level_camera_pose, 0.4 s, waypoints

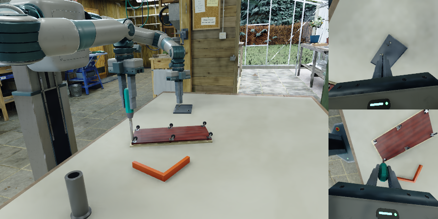R -140 235 814, 0 100 0, 82 0 -58, 28. L 67 346 1224, 1 100 -9, 84 4 54, 2. Base. Camera 1156, -2 30 95, 100 5 0
R465559453500600500582500442028 L517587556501600491584504554002 B500500500

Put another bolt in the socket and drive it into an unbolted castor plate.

R465559453500600500582500442000 L510583530485587453565545562000
